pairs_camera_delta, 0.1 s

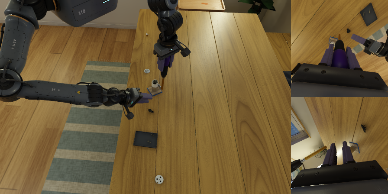R 10 6 954, 75 3 66, -56 56 61, 20. L 83 -135 838, 0 58 81, -84 44 -32, 34. Base. Camera 918, 0 -58 -81

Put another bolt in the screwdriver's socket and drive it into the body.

R: position x=+4 y=+16 z=-8 rotation rx=+8.0 ry=-2.8 rz=+12.4 grip=-5 | L: position x=+0 y=-1 z=-1 grip=-34 | base forward=+0 left=+0 turn_left=+0.0
